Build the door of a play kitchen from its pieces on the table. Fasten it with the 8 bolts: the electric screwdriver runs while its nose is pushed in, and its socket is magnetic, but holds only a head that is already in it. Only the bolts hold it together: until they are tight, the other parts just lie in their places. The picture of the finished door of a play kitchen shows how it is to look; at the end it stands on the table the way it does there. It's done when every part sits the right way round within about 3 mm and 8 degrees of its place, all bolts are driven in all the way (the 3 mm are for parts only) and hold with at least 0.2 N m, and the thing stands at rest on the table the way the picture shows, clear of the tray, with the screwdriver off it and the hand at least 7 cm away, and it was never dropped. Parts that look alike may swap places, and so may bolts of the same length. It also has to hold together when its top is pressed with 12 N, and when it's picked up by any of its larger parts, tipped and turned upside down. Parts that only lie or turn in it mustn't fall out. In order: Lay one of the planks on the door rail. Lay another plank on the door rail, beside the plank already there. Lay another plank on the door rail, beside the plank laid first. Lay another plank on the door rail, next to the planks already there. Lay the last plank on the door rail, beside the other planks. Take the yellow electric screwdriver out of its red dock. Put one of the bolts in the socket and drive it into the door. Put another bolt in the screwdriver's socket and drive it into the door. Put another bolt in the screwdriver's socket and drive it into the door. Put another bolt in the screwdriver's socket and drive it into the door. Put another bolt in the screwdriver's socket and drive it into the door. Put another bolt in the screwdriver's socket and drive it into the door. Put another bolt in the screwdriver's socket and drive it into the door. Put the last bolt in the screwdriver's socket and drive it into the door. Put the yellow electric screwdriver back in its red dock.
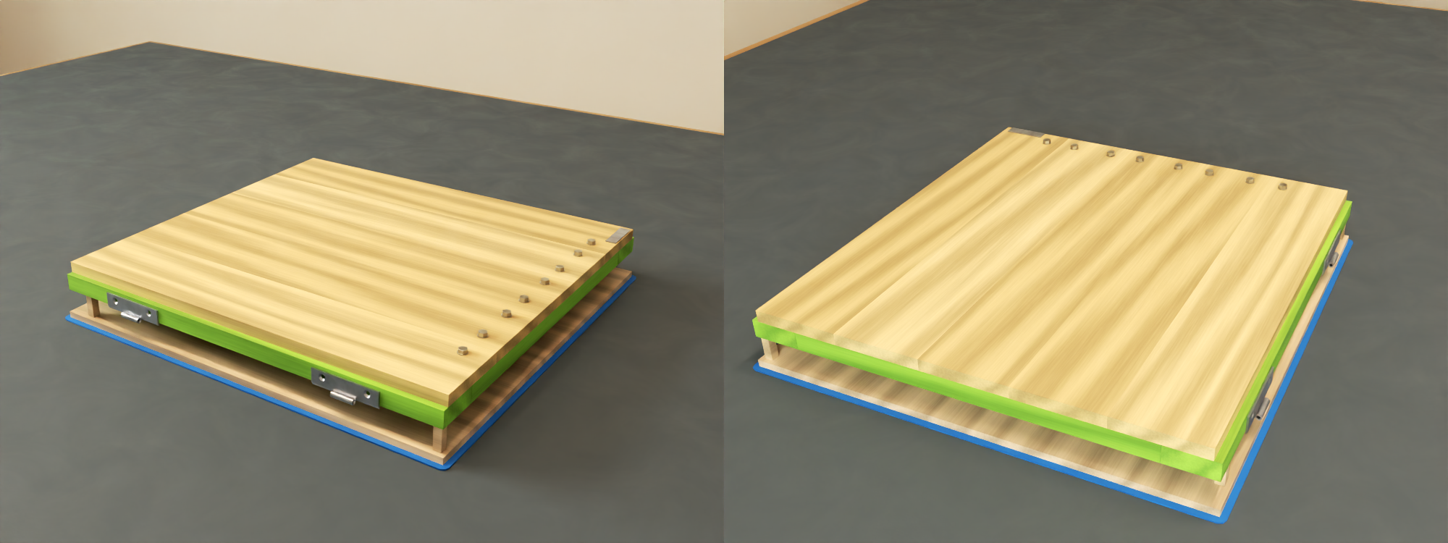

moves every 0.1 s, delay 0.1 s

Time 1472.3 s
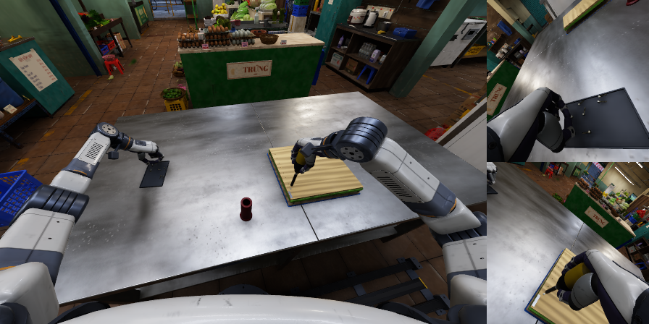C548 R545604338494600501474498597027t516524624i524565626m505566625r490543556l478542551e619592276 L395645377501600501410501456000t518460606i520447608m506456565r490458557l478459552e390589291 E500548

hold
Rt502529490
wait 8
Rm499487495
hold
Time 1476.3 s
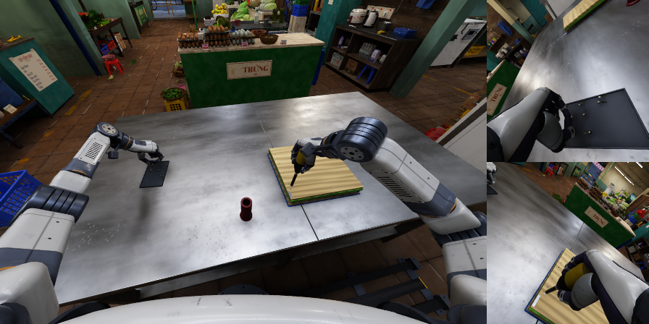C548 R545603338493600501475497597027t515524624i524565625m505567626r490543556l478542551e618593276 L396642376501600501410501456000t518460606i520447608m506456565r490458557l478459552e388588290 E500548

R492493505501504507500 L523482496494494495500
R490493505501504508500 L529488496492493494500
R489494505501504508500 L530490497492492494500
R488493506501504509500 L532492496492492494500
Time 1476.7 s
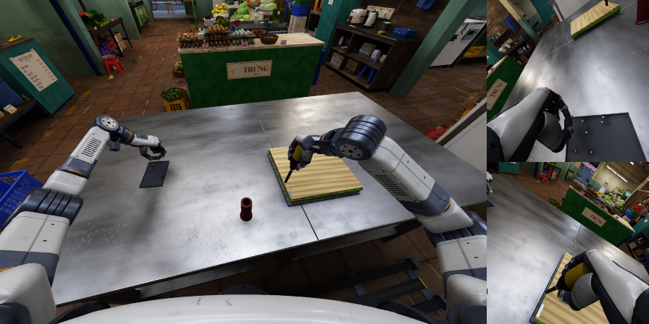C548 R540601340483598503481494598027t515524624i524565625m505567626r490543556l478542551e616595277 L406635375508599492414503449000t518460606i520447608m506456565r490458557l478459552e388590289 E500548

R489492506501505509500 L533494496492492494500
R489493506501505509500t503529490 L532495497492493494500
R489493506502505509500 L532495497491492493500e504503501
R488494505502505508500 L531495497491492493500
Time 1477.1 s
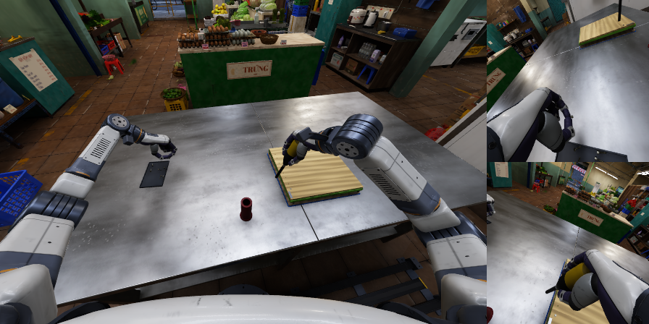C548 R536599343472596505488491599027t515524624i524565625m505567626r490543556l478542551e614597278 L418632373517597484420504440000t518460606i520447608m506456565r490458557l478459552e389592289 E500548

R488493505501504508500 L531494496492492493500
R488493505501504509500 L531494497493492493500
R489493506501505509500 L531495497493492493500
R489494505501505509500 L531494496493493492500
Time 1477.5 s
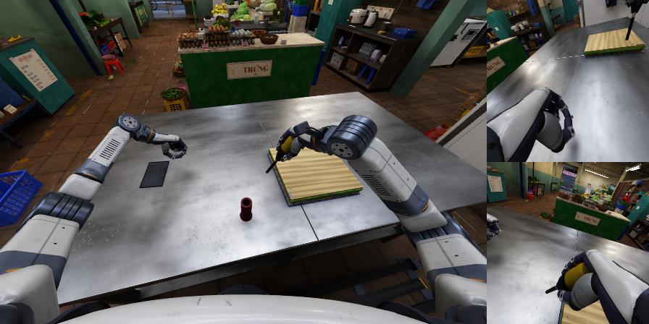C548 R530596346459591510497488599027t515524624i524565625m505567626r490543556l478542551e609601280 L433630372530592474429503429000t518460606i520447608m506456565r490458557l478459552e392595289 E500548

R488494505501504508500 L530494494493493492500
R488494505502504508500 L531494494493492492500
R488493505502505509500 L531495495494492492500
R489493505501505509500 L531496495494492492500
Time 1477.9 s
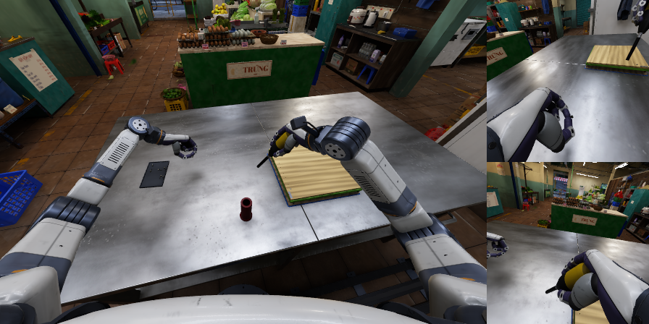C548 R524593348449585514505486599027t515524624i524565625m505567626r490543556l478542551e605605280 L447627369543585469438503422000t518460606i520447608m506456565r490458557l478459552e394599288 E500548

R489494505501505509500 L531496495494492491500
R488494505501505509500 L532495495494492491500e504510495
R488494505501504509500m501487495 L532495495495492491500
R488494506501504508500 L532495494495492491500
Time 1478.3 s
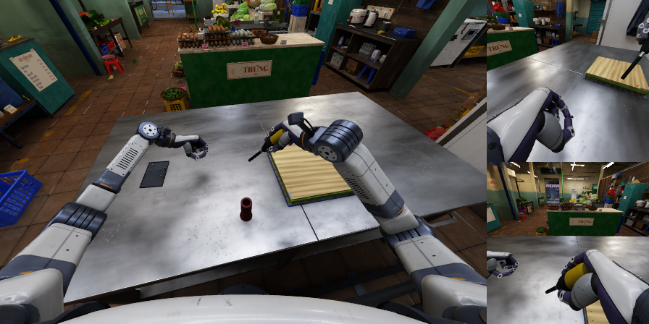C548 R519590351439577519514486598027t515524624i524565625m505567626r490543556l478542551e599609281 L461625367557576468448503415000t518460606i520447608m506456565r490458557l478459552e396603286 E500548

R488495506501504508500 L532496494495492491500
R485499506501504508500 L532495495495492491500
R482503506501504508500 L531495495495492491500
R482508506501503505500 L529496495495493492500
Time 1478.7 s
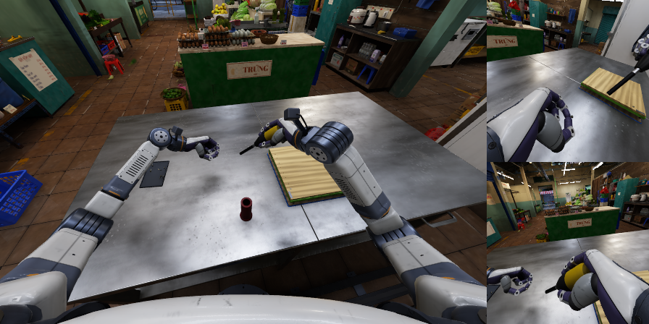C548 R514589353433570523520487597027t515524624i524565625m506567626r490543556l478542551e595612282 L473623366568567470457503410000t518460606i520447608m506456565r490458557l478459552e398607284 E500548

R484511505 L525496495495494493500
R489511504 L516498496497496495500
R492508503t504529490
hold
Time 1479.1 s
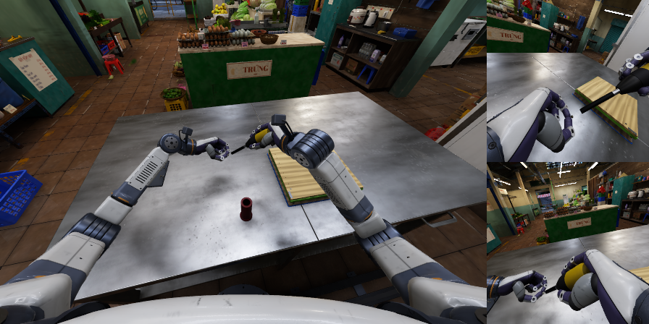C548 R507594356430567526523487596027t515524624i524565625m506567626r490543556l478542551e588617281 L484621364577557472466501406000t518460606i520447608m506456565r490458557l478459552e402611282 E500548

hold
L500499500
hold
hold
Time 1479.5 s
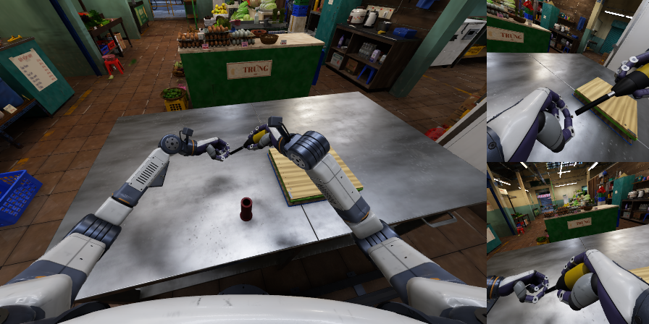C548 R506594356430567526523487596027t515524624i524565625m506567626r490543556l478542551e588617281 L484621364577557472466501406000t518460606i520447608m506456565r490458557l478459552e402611282 E500548

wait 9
Rt504529490 Lt501497498
hold
hold
Lt500497499
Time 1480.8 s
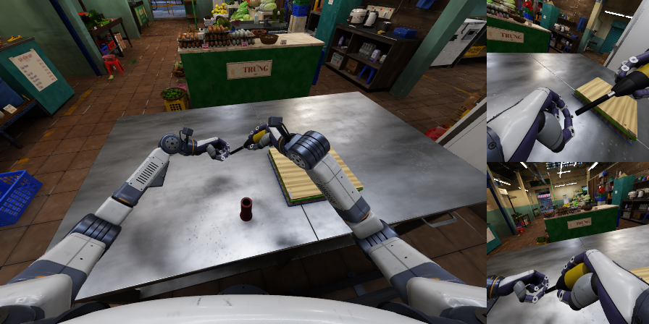C548 R506594356430567526523487596027t516524624i524565625m506567626r490543556l478542551e588617281 L484621364577557472465501406000t519460606i520447607m506456565r490458557l478459552e402611282 E500548

hold
hold
hold
hold
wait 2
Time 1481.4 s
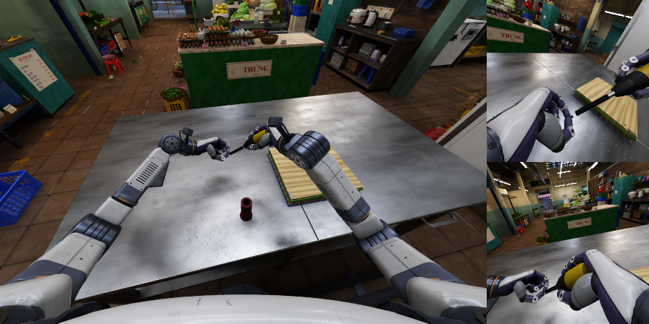C548 R506594356430567526523487596027t516524624i524565625m506567626r490543556l478542551e588617281 L484621364577557472465501406000t518460606i520447607m506456565r490458557l478459552e402611282 E500548

hold
Rm499487495
hold
hold
hold
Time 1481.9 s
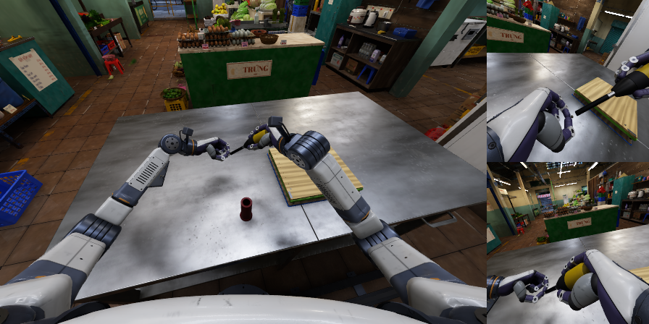C548 R506594356430567526523487596027t516524624i524565625m505567626r490543556l478542551e588617281 L484621364577557472465501406000t518460606i520447607m506456565r490458557l478459552e402611282 E500548

hold
hold
hold
hold
hold
hold
hold
hold
hold
hold
hold
hold
hold
hold
hold
Rt503529490
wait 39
Rt502529490
hold
hold
Rt503529490
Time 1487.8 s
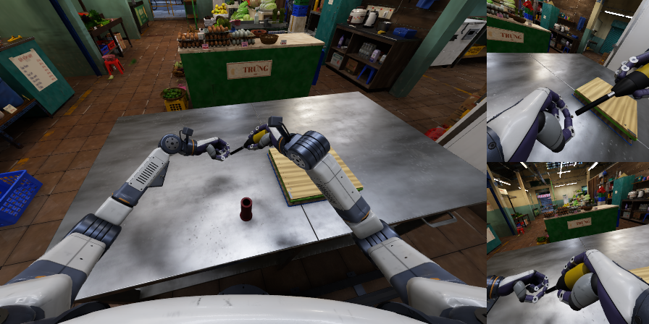C548 R506594356430567526523487596027t515524624i524565625m505567626r490543556l478542551e588617281 L484621364577557472465501406000t518460606i520447607m506456565r490458557l478459552e402611282 E500548

hold
hold
hold
hold
hold
hold
Rt504529490
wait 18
Ri498486496
hold
hold
hold
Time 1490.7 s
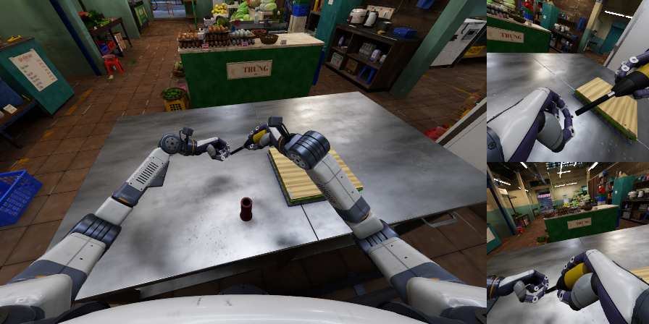C548 R506594356430567526523487596027t515524624i524565626m505567626r490543556l478542551e588617281 L484621364577557472465501406000t518460606i520447607m506456565r490458557l478459552e402611282 E500548

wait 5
Ri497486495
hold
hold
Rm501487495
hold
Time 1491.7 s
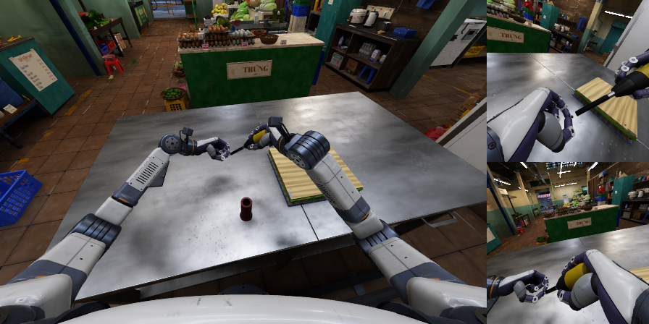C548 R506594356430567526523487596027t515524624i523565625m506567626r490543556l478542551e588617281 L484621364577557472465501406000t518460606i520447607m506456565r490458557l478459552e402611282 E500548

hold
Ri498487496
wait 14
Rt504529490
hold
hold
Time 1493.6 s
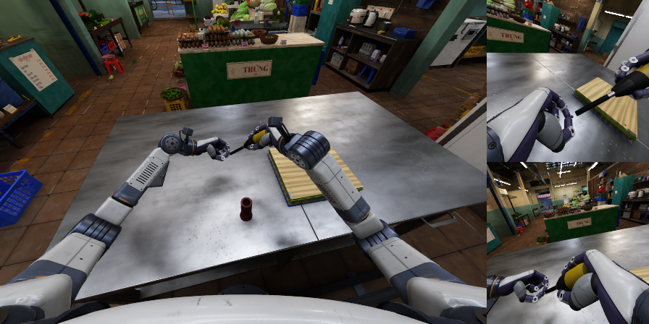C548 R506594356430567526523487596027t515524624i523565626m507567626r490543556l478542551e588617281 L484621364577557472465501406000t518460606i520447607m506456565r490458557l478459552e402611282 E500548

hold
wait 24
L500499500500500501500
L501497500500497507500
L501495500499495513500
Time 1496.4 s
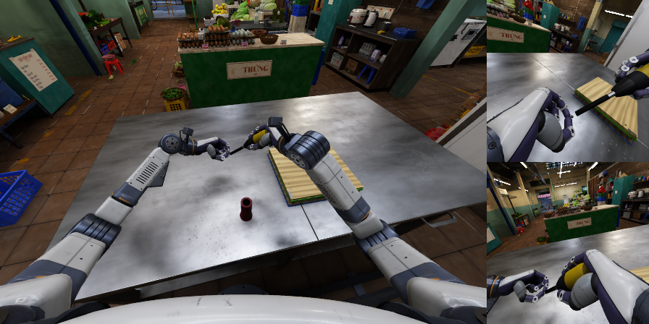C548 R506594356430567526523487596027t516524624i523565626m507567626r490543556l478542551e588617281 L484620364575560473467500406000t518460606i520447607m506456565r490458557l478459552e401610283 E500548

L502495500500496511500
L501497499500498505500
L501498499i500503498
L501498499
